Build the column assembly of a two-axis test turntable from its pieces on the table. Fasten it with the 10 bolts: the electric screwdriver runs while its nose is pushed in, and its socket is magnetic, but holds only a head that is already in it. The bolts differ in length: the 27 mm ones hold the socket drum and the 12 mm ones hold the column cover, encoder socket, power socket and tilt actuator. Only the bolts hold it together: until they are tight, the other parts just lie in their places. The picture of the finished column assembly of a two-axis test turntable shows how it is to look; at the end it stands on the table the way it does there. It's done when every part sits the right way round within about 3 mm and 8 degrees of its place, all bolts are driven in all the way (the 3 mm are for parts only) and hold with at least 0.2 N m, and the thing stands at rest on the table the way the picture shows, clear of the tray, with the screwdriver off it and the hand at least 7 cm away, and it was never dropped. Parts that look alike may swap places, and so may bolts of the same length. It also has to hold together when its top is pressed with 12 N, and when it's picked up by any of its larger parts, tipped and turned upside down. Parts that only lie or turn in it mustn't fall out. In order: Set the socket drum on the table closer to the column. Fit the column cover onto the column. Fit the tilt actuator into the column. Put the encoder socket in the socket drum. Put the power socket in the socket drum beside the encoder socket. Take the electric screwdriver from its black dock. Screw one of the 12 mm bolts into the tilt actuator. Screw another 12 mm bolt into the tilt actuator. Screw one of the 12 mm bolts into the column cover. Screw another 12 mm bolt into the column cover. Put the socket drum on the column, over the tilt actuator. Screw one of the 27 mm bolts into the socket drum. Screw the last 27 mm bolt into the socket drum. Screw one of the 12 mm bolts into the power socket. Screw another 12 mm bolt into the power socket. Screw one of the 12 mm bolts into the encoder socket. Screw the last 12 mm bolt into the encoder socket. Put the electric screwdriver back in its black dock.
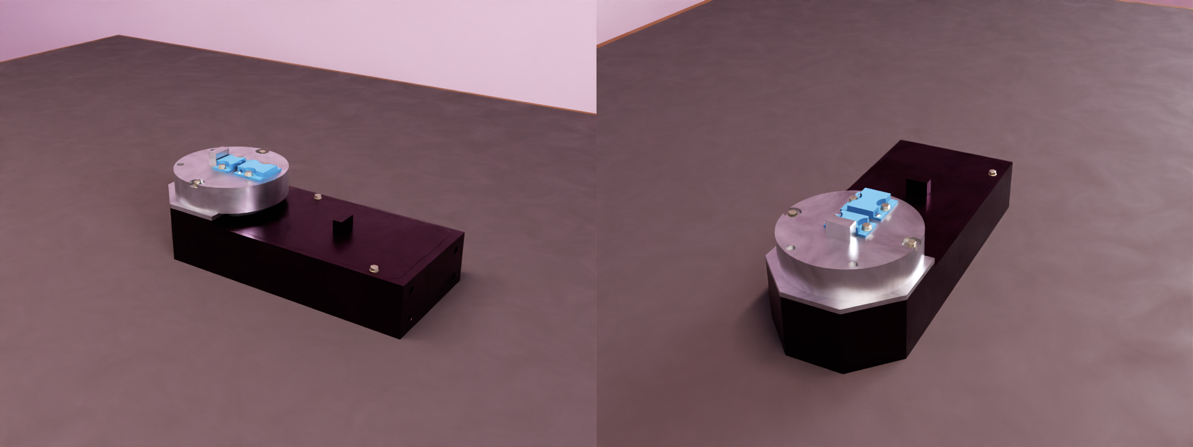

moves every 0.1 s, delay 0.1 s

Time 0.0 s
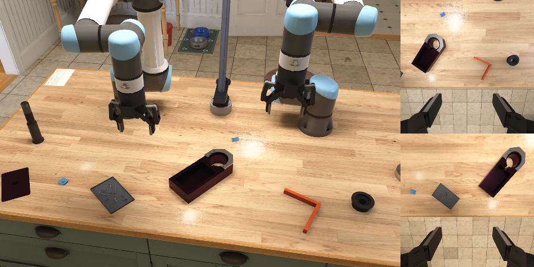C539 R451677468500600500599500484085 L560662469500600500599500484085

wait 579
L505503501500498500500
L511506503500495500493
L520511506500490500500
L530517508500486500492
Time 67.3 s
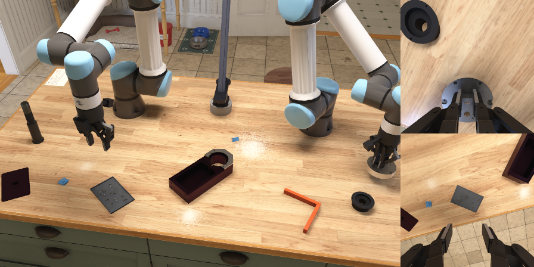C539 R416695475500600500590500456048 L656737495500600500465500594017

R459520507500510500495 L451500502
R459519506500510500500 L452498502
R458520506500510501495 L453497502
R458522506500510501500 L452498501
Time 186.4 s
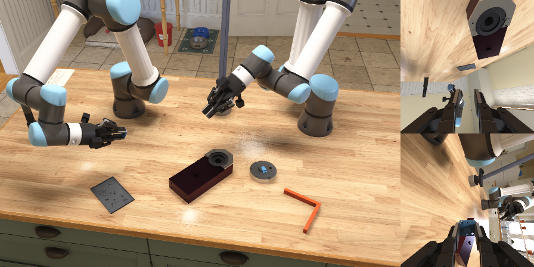C539 R429713513579536550540409502027 L503699525427554458544491411026

R539479514503502475500 L465475516497507520500
R540478513504504476500 L468477514498507518500
R540477513505506478500 L478483509499506514500
R539478513505507480500 L488491504499504508500
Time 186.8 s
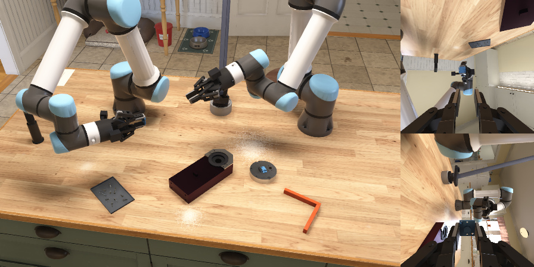C539 R447703519587503548506400497027 L489688532412531464538499407026

R540478514505509481500 L494497501499502504500
R537480513504509485500
R534483512504507489500
R528488511503504494500
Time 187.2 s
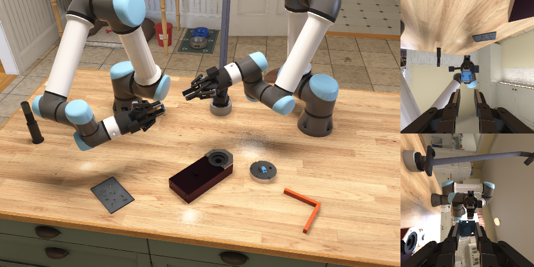C539 R464694525590479537480402492027 L487687533410526466535500406026

R520494508501503497500
R513497505
R506499502
hold
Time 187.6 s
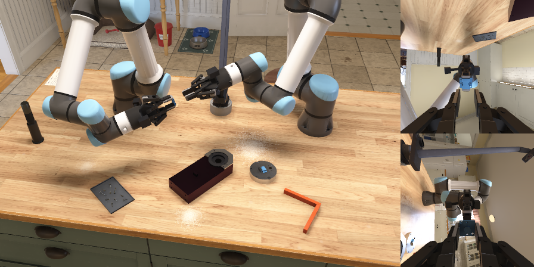C539 R472691528590474534476403491027 L487687533410526466535500406026

hold
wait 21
L498500500
L494501499
L489503497
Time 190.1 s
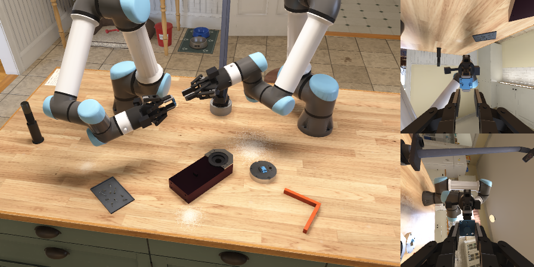C539 R472691528590474534476403491027 L486687533410526466535500406026

L484505496500499500500
L484505496
L488503496
L493501498
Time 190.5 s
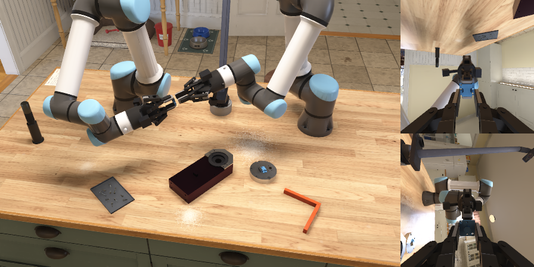C539 R472691528590474534476403491027 L480689531410526465536500407026

L496501499
L497501499
L497501499
L497501499
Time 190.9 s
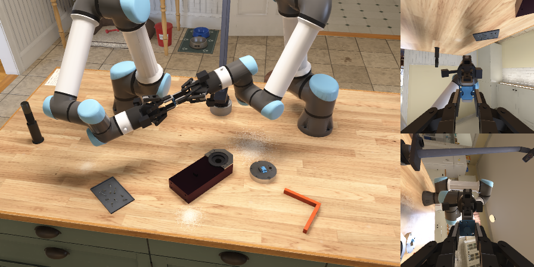C539 R472691528590474534476403491027 L478689530410526465536500407026

hold
hold
L500500500500500499490
hold
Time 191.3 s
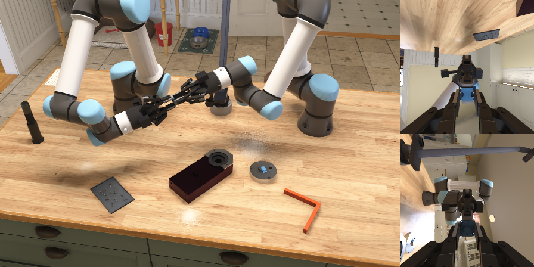C539 R472691528590474534476403491027 L477689530410526465536500407026

hold
hold
hold
L500500500500500500494
hold
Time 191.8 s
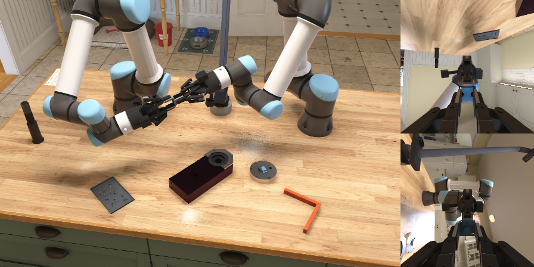C539 R472691528590474534476403491027 L477689530410527465536499407020

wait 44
R500499500500500500515
hold
L500501500
hold
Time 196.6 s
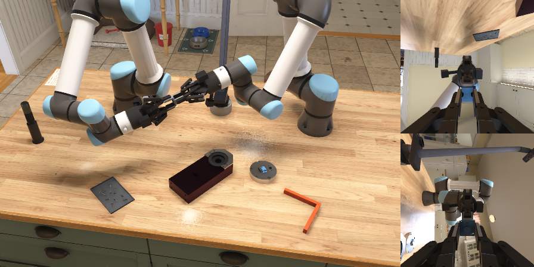C539 R472691528591474534476403491027 L477689530410527465536499407020

hold
hold
R498501499 L502499500
R492503496 L506498502
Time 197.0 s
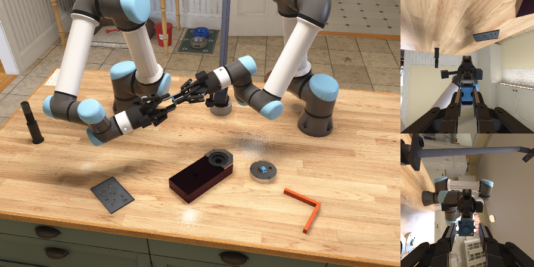C539 R472691528590474534476403491042 L477690530410527465536499407020

R484504496501500500500 L510499502500499499500
R476504498502501501505 L514501499500499497500
R471502505503504502500 L521507495501497493500
R468501516506507503500 L529515491501495487500
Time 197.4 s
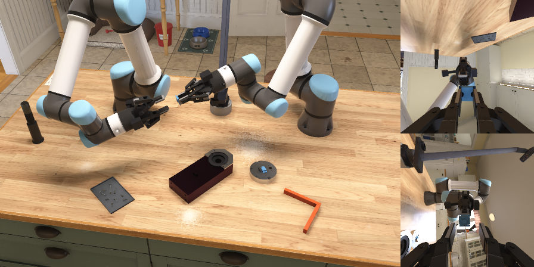C539 R463693527591474532477403489048 L483690530412530464537498407020

R467499525509508504500 L535522488501494483500
R464499529510509504500 L539525485502493480500
R464500529510509504500 L541526485503493478500
R465500528511509505500 L542526486503494477500
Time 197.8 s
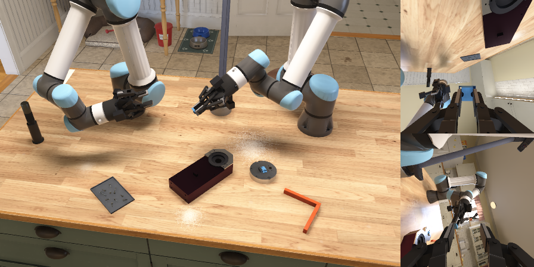C539 R448693538596476515479404479047 L498699524425551458543490410020

R467500527511508505504 L543525486504495478500
R477500519507505503500 L544525486505495478500
R492500507 L535520489504496482500
L518510495502498490500
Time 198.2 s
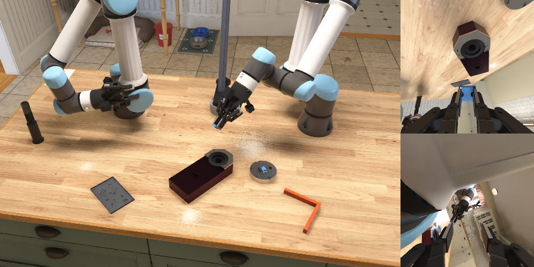C539 R436693547598480500481407469051 L517711518447573458545482412020

hold
hold
R500500500
hold
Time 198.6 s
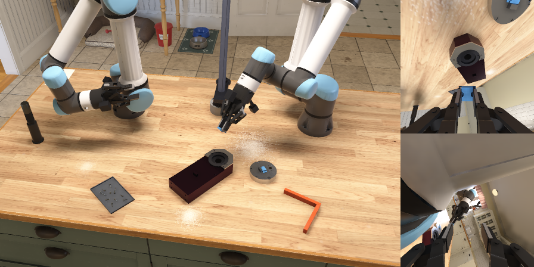C539 R436693547598480502482407469051 L519712518451576458545481413020

hold
R500500500501500500500
hold
hold
hold
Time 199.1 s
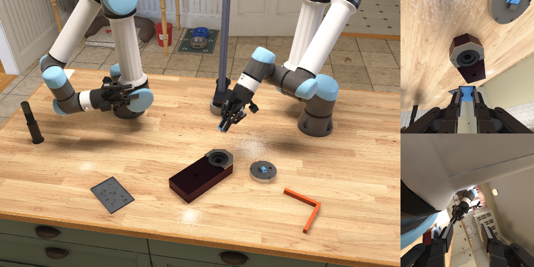C539 R436693547598480502482407468051 L519712518451576458545481413020

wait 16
L500501500501500499500
L500503500502500496500
L499504500502500494500
L499505500502500493500
L500504500502500494500
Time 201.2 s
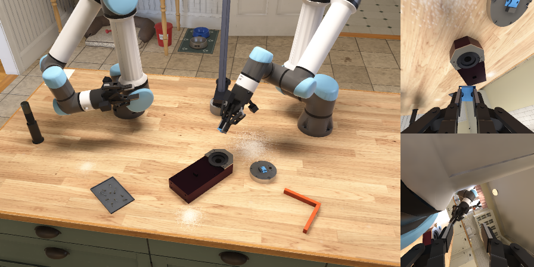C539 R436693547598480502482407468051 L519713518455580460544480412020

L500503500
hold
L500501499
L499501499
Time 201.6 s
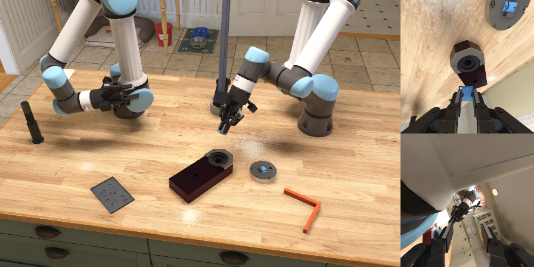C539 R436693547598480502482407468051 L519715517460583461543480412020

L499501499
L499501499
hold
L499500500
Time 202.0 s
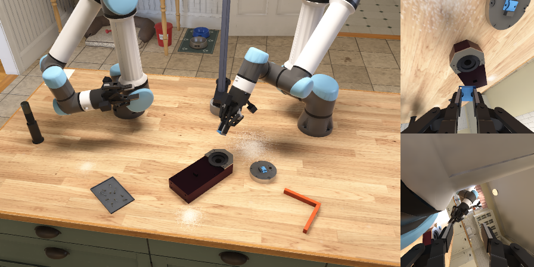C539 R436693547598480502482407468051 L519715517459583461543480412020

L498500500
hold
hold
hold
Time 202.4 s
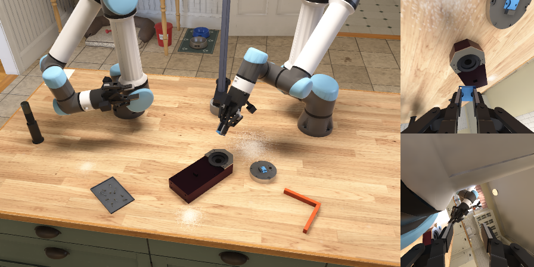C539 R436693547598480502482407468051 L518715517459583461543480412020

L501500499
L501500498499500501500
L501500499499500503500
L500501501499500503500
L500500501499500504500
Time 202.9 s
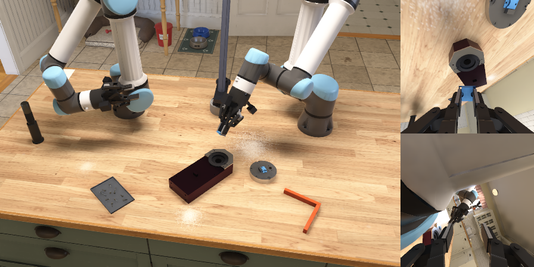C539 R436693547598480502482407468051 L518715516458582460543480412020

L501500501498500504500
L501501501498500504500
L501501501499500504500
L501501501
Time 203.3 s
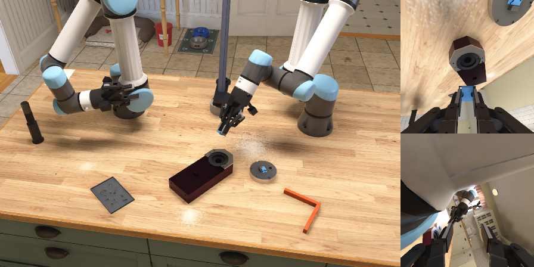C539 R436693547598480502482407468051 L519715517453578458544480413020

hold
L501500500
hold
hold
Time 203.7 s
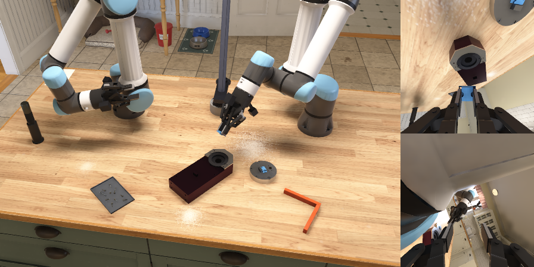C539 R436693547598480502482407468051 L519716517452577458545481413020

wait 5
L501498500500500498500
L501496500501500497500
L501495500502500497500
L500496500501500497500
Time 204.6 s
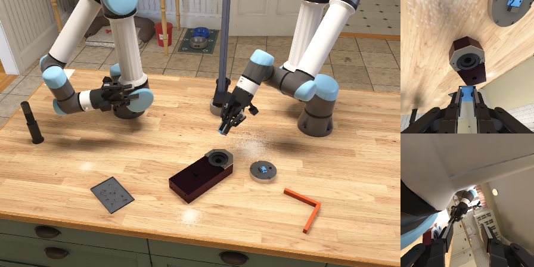C539 R436693547598480502482407468051 L519715517453578459544480413020

hold
hold
hold
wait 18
L500500500500500499500
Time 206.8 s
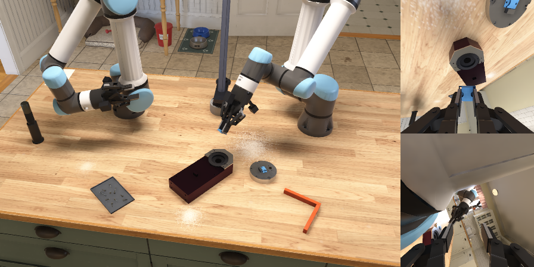C539 R436693547598480502482407468051 L519714517455580459544480412020

L500501500501500497500
L499502500502500495500
hold
L499502501
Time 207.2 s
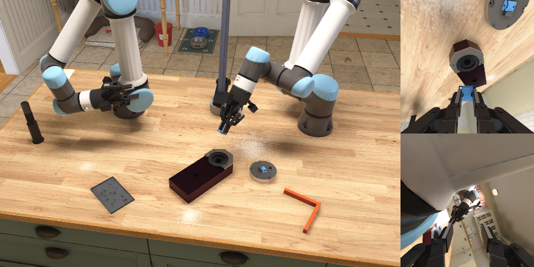C539 R436693547598480502482407468051 L519714517459583461543479412020

hold
L500502500
L499501500
L499501499
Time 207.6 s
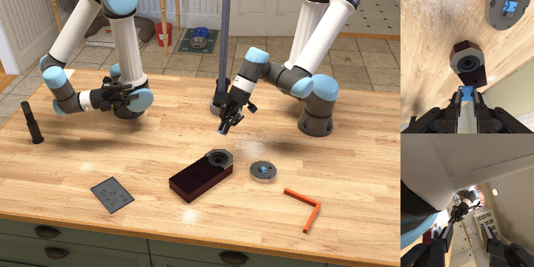C539 R436693547598480502482407468051 L519715517459583461543479412020

L499501499
L499501499
L498500500
L498500500
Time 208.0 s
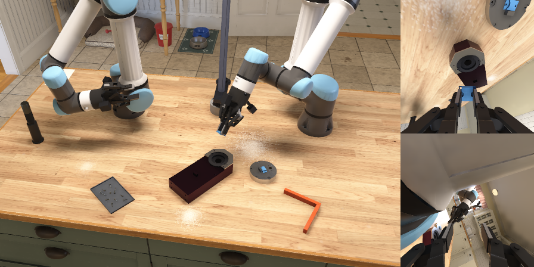C539 R436693547598480502482407468051 L518715517459583461543479412020

hold
hold
L501500499
L501500498500500501500
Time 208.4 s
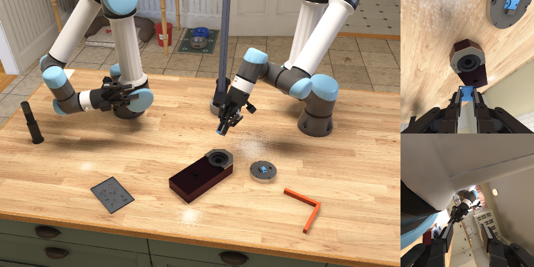C539 R436693547598480502482407468051 L518715517459583461543479412020

L501499499499500502500
L501499500499500503500
L501499501499500504500
L501500501499500504500
